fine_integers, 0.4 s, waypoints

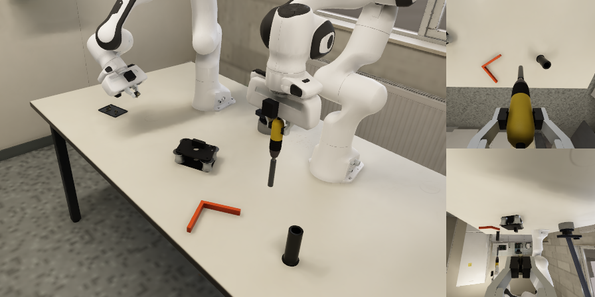R 447 -351 165, -20 74 -64, -97 -25 1, 5. L 490 427 366, 0 1 -100, -2 100 1, 31. Camera 1164 944 818, -58 -62 -53, -74 67 4
44703,-35067,16450,-19466,15067,9165,457,49018,42707,36611,-305,31397,102,3096

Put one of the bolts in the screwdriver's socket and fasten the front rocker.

43758,-23069,14903,-16652,12822,12036,0,47651,30476,38157,5158,30990,2,0
